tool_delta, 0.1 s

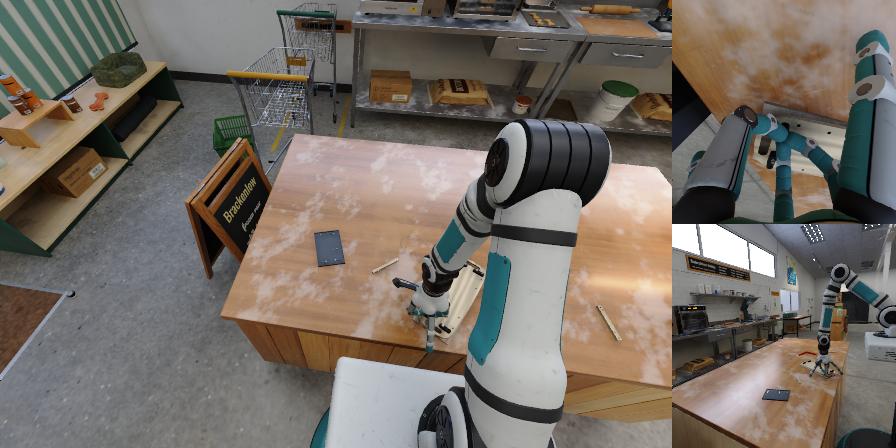R 273 873 345, 8 99 -7, 98 -6 21, 0, tips 0 -7 132, 105 -35 135, 5 6 132, -6 7 132, -105 -34 135. Base. Camera 900, 0 78 62, 100 0 0

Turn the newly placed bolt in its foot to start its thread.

R500499501499500551500t500501499i500500499m500500500r501499500l500500500 B500500500
